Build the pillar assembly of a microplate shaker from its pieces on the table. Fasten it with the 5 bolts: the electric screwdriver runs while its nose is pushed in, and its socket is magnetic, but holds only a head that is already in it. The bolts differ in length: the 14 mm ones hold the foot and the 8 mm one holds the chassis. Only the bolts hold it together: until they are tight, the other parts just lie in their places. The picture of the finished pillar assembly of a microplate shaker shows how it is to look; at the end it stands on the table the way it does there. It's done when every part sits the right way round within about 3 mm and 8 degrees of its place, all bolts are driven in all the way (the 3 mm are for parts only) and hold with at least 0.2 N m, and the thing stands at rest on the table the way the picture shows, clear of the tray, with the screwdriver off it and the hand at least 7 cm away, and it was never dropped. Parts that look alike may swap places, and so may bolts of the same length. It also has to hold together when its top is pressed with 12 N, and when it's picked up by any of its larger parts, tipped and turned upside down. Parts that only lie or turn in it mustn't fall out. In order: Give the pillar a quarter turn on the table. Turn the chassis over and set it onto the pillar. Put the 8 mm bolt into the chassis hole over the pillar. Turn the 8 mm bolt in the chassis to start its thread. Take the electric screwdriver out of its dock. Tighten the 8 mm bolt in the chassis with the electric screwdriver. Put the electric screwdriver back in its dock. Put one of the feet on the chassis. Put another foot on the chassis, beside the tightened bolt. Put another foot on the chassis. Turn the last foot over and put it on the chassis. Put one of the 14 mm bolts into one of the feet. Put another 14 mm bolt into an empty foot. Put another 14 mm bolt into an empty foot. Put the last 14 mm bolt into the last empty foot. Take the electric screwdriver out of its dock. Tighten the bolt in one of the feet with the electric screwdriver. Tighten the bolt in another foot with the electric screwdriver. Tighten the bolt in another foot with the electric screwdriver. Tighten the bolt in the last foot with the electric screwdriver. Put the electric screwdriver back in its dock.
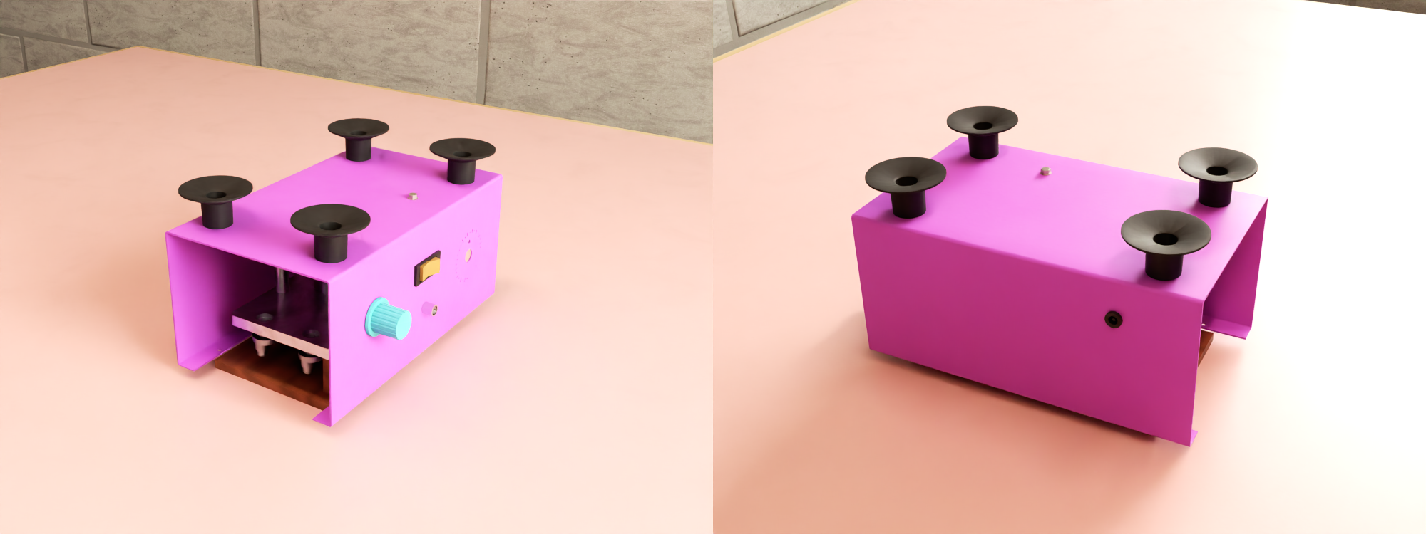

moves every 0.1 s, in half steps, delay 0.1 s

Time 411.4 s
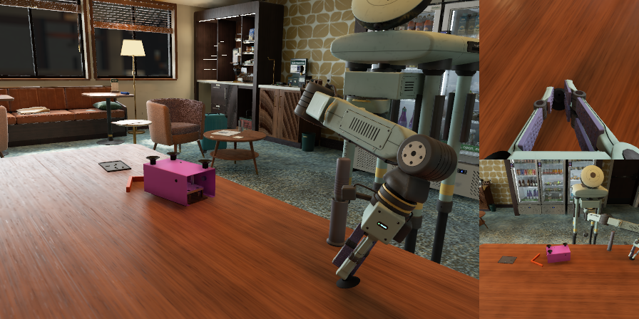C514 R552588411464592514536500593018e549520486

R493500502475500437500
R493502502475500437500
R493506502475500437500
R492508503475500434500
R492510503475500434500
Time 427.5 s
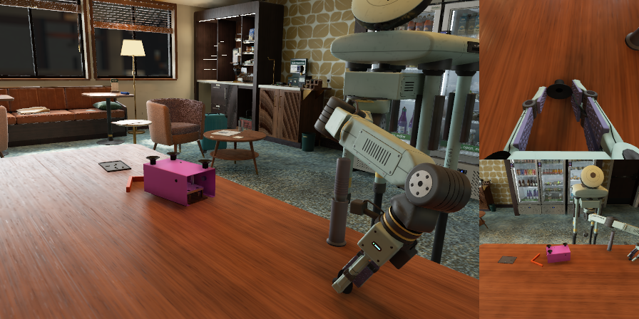C514 R553593411463586536570500571043e561528476

R459456554492514491500
R448454566491516489500
R439456574488520487500
R436460580485522487500
R437464583485524487500
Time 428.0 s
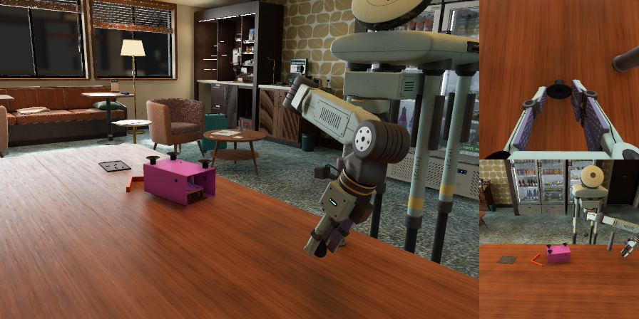C514 R541582426475592531579501561043e543517493

R438468581485526487500
R438470578484526488500e440482612
R435472581481526489500
R436474580481524489500
R435474581481524489500
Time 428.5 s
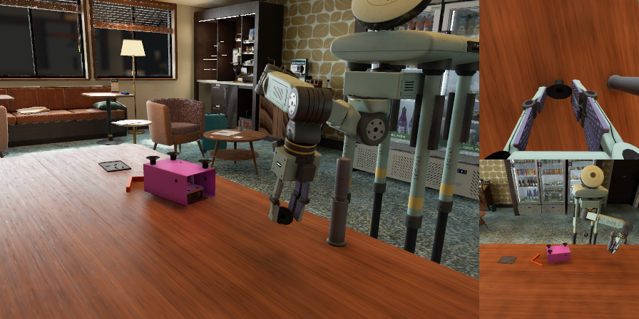C514 R525574447490598519591501542043e526510522

R435476581481524492500
R436480580480526493500
R436482577480526493500
R432480579478526495500
R431480580478524495500
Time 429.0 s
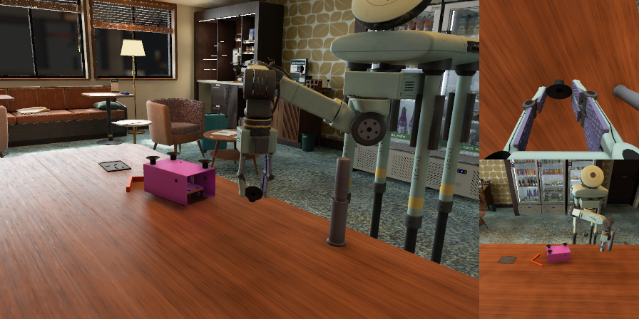C514 R508569468499600502598501520043e520507554

R434482580479524497500e510516608
R435484579479526497500
R434484580480526499500
R431486583479526500500
R432486582477524502500
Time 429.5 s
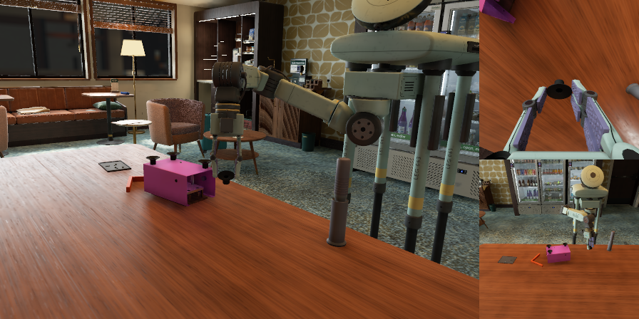C514 R491564489499598482600500497043e524511582

R432488582477524502500
R434490580479524503500
R432494582480524504500e531536571
R435500581480524504500
R439508577482522506500
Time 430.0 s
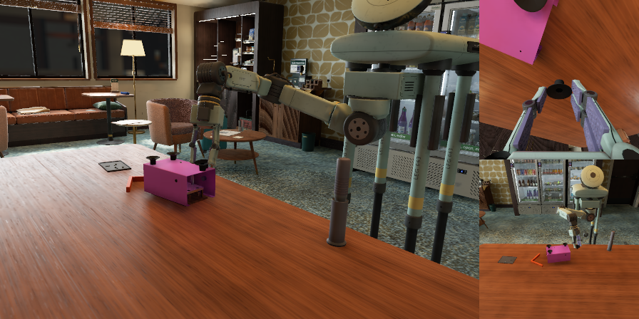C514 R474561511491593464597500476043e531518603

R446514569485518505500
R456516554490512505500
R469516539495508503500
R480514523
hold
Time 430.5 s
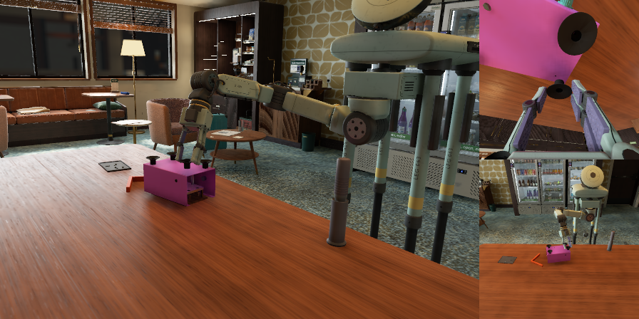C514 R462565525483588456593500464043e537526613

R499502502500500500500
hold
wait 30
R499502502
R497504500
R497508500
